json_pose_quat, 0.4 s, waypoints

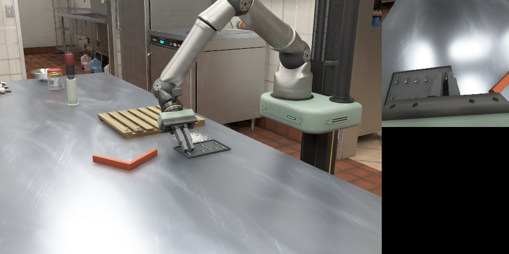R 595 174 21, 3 77 -64, 100 -4 1, 10. Base. Camera 1164 1214 455, -46 -83 -30, -87 49 0
{"arm": {"position": [0.595, 0.174, 0.021], "rotation": [0.291, -0.652, -0.629, -0.307], "gripper": 0.010}, "base": [0.000, 0.000, 0.000]}

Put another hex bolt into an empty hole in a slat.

{"arm": {"position": [0.593, 0.174, 0.017], "rotation": [0.293, -0.653, -0.629, -0.303]}}
